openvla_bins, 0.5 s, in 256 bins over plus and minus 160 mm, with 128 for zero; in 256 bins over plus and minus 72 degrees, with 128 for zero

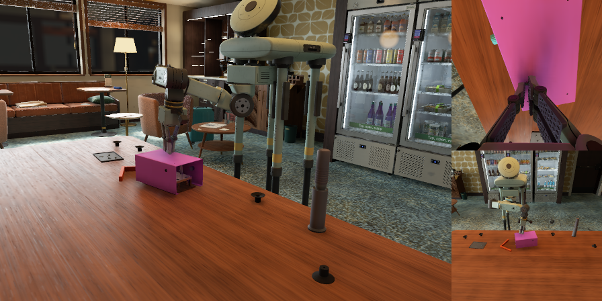R -199 -10 1261, -13 93 34, -80 10 -60, 5. Base. Camera 419, 2 -97 -24

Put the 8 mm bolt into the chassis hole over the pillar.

131 128 128 126 220 150 1 128 128 128
